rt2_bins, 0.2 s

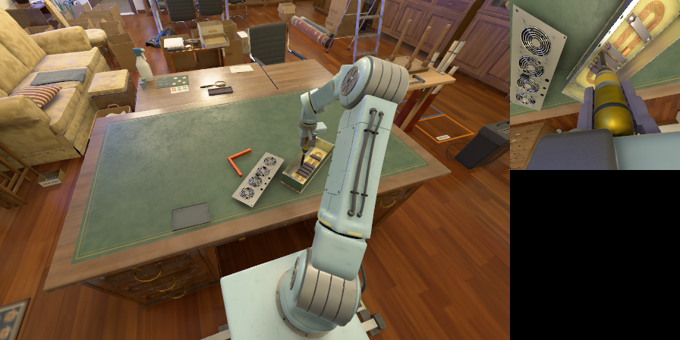R 575 -234 926, 0 -1 -100, -8 -100 1, 33. Base. Camera 13 161 1524, 62 -20 -76, -30 -95 0

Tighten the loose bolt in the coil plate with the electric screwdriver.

0 128 127 126 128 128 128 255 128 128 128
